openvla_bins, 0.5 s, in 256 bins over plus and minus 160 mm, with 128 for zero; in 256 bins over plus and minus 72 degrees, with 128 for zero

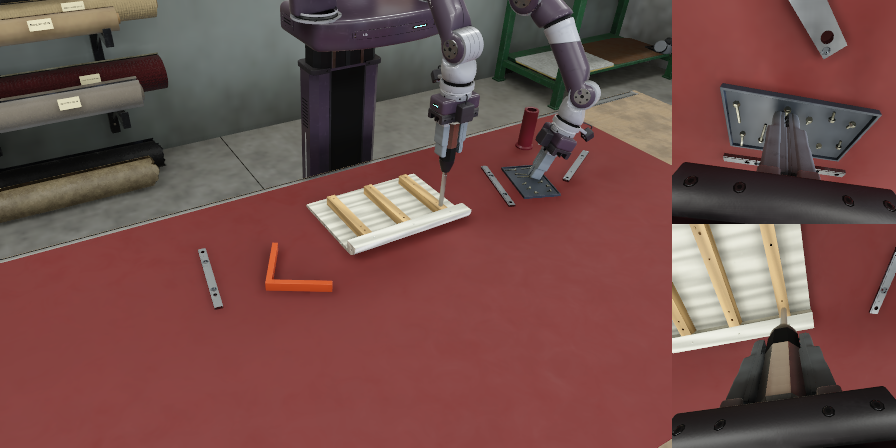R 245 -166 1276, -1 82 58, 88 -27 39, 33. L 515 -132 1513, -35 79 50, 15 58 -80, 2. Base. Camera 1543, 1 -81 -58

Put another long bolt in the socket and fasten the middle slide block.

128 128 128 128 128 128 63 129 119 121 128 128 128 0 128 128 128
